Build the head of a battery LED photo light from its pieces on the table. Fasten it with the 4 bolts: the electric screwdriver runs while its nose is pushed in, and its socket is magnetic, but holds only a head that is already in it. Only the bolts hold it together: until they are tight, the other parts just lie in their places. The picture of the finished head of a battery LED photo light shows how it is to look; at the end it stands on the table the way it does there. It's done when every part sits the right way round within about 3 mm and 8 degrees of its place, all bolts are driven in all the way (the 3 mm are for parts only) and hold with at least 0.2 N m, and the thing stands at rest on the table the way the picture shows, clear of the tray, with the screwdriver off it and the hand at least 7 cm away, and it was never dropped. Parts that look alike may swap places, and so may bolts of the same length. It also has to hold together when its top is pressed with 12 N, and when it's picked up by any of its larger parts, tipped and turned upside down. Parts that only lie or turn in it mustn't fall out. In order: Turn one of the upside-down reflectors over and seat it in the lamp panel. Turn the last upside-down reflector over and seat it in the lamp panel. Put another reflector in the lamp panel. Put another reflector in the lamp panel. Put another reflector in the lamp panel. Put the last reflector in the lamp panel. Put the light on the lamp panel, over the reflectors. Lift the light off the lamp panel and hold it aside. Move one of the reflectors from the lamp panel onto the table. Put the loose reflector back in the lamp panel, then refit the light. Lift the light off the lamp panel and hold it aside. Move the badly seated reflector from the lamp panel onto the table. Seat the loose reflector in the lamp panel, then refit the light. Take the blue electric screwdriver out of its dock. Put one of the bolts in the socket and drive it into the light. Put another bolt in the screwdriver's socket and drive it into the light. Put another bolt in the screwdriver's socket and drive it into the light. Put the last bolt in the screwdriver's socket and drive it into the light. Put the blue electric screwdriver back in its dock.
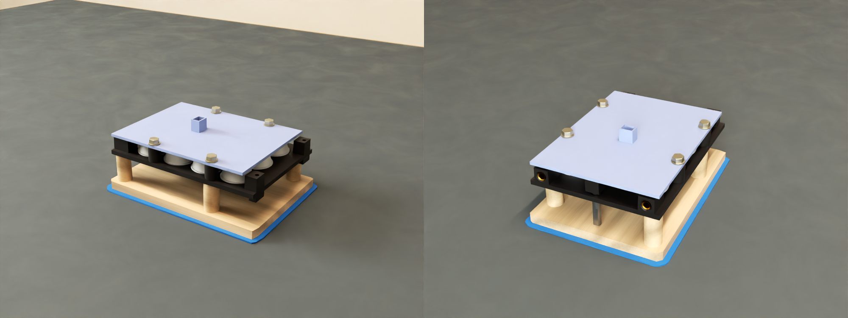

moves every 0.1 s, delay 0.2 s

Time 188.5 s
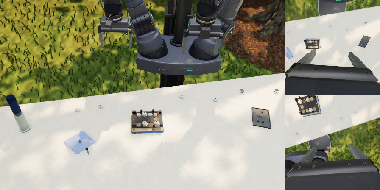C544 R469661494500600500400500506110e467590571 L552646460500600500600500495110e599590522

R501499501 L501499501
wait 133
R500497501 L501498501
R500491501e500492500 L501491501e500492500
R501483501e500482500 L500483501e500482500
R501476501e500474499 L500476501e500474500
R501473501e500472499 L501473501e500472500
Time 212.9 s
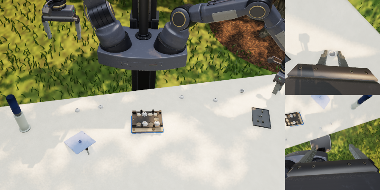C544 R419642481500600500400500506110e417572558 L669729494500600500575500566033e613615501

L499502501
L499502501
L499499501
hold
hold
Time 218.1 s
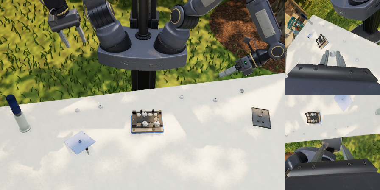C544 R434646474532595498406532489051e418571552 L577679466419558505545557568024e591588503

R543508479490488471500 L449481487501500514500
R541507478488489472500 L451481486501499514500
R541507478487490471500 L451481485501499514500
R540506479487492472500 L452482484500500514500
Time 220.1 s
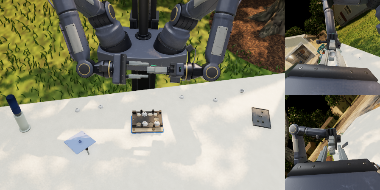C544 R502655444600500494496571430034e421593490 L501655445400501506505571571024e576592486

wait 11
R502499503
R505498504500500500496
R504498504
hold
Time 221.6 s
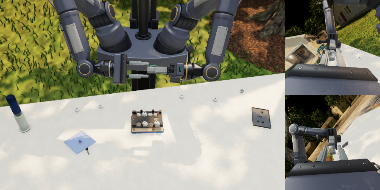C544 R503655445600500495496571430034e421592490 L501655445400501506505571571024e576592486

R500500501500500500496
hold
R500500501500500500496
hold
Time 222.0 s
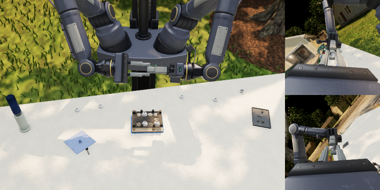C544 R504655445600500495496571430026e422592490 L501655445400501506505571571024e576592486

R500499501500500500496
hold
R499499501499500500496
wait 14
L500499501500500500516
hold
hold
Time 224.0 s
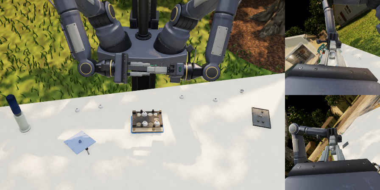C544 R504655445600500495496571429021e422592490 L501655445400501506505571570024e576592486

hold
R499500501 L503500501
R492500502 L512500500
R486503503499500501500 L524501501500500499500
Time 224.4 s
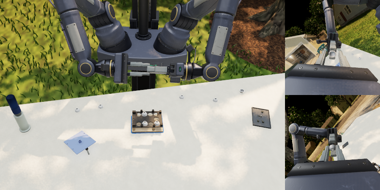C544 R503655445600500495496570429021e422592490 L501655445400501506505571571040e576592486

R490511504494500508500 L537506506500500495500
R498519503489499516500 L545512512499500491496
R504527503486498522500 L548518517499500486500
R506531503484496524500 L546522520499501483500
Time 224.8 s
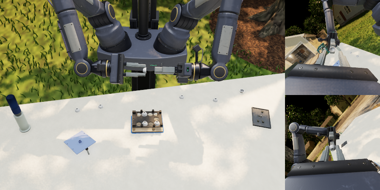C544 R500657446600504494493568427021e420592491 L511656446400504506507570571040e580592489

R506533503484494525500 L547524522499501482500
R505531502485493525500 L547524522499500482497
R504532500485492525500 L548525523499500482500
R504532500485491525500e530493500 L547526523499501482500
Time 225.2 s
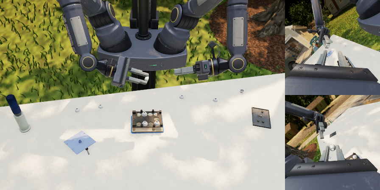C544 R502670447593535496479545413021e426587493 L531665453404526505522568570036e583587497

R504532502487490525500 L547526521499501482500
R505531504488488525500 L549524521499500482500
R504530504489487524500 L550522521499500482500
R503531503490486524500 L550522522499501482500
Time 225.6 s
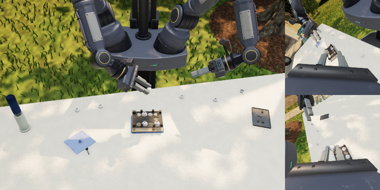C544 R504684447575566496480517403021e438584494 L552676462414550505539561569033e585584503

R503531503491485524500 L548523522499501482500
R503529503493484524500 L546524521499500482500
R503529503494483525500e564512506 L547524523499500482500
R502529502496483524500 L549523525499500482500
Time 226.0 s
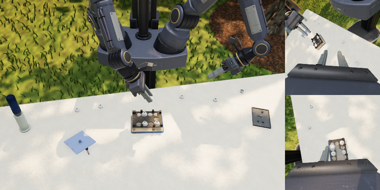C544 R506697448548588498499498400021e456585493 L573686471429571504554550568033e586583508

R499528502497483523500 L548522524499500482500e501501500
R497526502499484521500 L547522522499501481500
R497520502499489514500 L547521521499501481500
R498514502500494508500 L549522521499500481500
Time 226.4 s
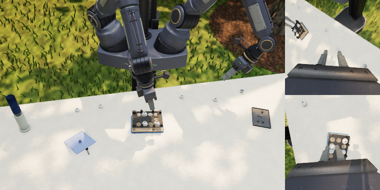C544 R507710448515599500526496403021e482592496 L594696481449586502565536567033e588582509

R498507502 L548527521499500481500
L542532518499500481500
L530538512499500481500
L518540506499500482500
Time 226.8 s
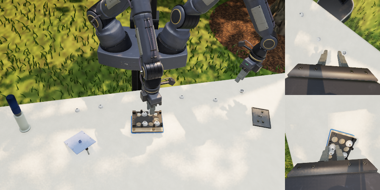C544 R506716449500600501537501407021e491598497 L615707490475597501572518567033e591585508

L508532503499500487500
L502521502499500493500
L499510501
hold
